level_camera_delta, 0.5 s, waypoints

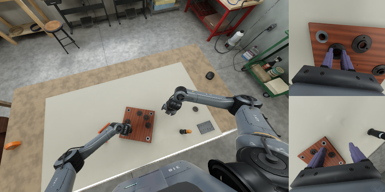R 190 791 173, -1 100 0, 84 1 -54, 76. L -150 979 29, -1 100 1, 27 -1 96, 27. Base. Camera 1022, 0 93 36, 100 0 0

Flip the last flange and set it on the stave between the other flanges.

R500500499 L499499499499499499517
